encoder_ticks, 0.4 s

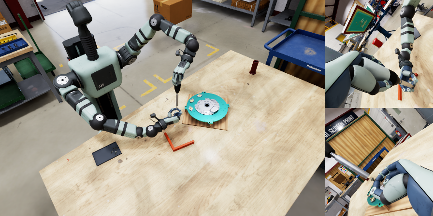R joints 70 0 75 49 -29 -31 2, 533 217 138, -49 86 16, 87 49 0, 0, tips 15 34 90, 16 45 91, 6 37 58, -8 35 52. L joints 151 30 -7 80 -58 -56 -47, 514 244 303, 11 -23 -97, -23 94 -25, 27, tips 13 -19 105, 20 -59 105, 6 -58 105, -8 -36 47. Torso joints 627. Base. Camera 1124 -329 983, -56 41 -72, 65 75 -7
2839,2045,2900,2611,1715,1691,2076,0,15,34,90,16,45,91,6,37,58,-8,35,52,3765,2394,1970,2953,1387,1416,1517,27,13,-19,105,20,-59,105,6,-58,105,-8,-36,47,627,0,0,2048

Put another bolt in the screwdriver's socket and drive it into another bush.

2839,2045,2900,2611,1715,1691,2076,0,15,36,89,17,41,89,6,37,58,-8,35,52,3768,2386,1952,2975,1399,1445,1516,12,16,-48,94,18,-43,100,6,-46,101,-8,-36,47,627,0,0,2048
